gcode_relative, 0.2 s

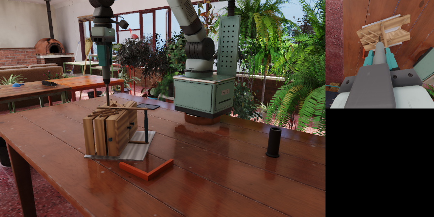R 541 -81 1101, 0 -1 -100, -86 -51 1, 35. Camera 1039 683 1165, -70 -66 -27, -69 73 -1

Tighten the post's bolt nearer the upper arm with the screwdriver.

G91 G1 X1.1 Y-8.8 Z5.9 A-0.1 B0.0 C-2.0 S0.0
